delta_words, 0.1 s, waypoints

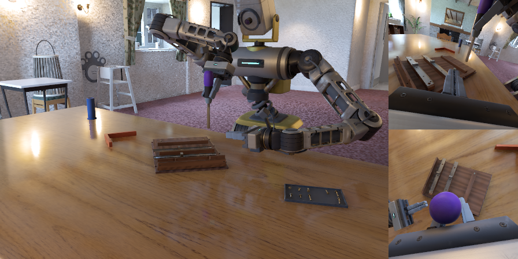R 51 186 1175, -37 87 -33, -66 0 75, 29. L 120 302 1057, -79 9 60, 60 0 80, 2. Base. Camera 1151, 0 26 97, 100 0 0

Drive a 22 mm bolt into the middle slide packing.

R right 20 up 19 near 37 tipaway 0 close 29 L down 1 tipaway 0 close 1 B500500500
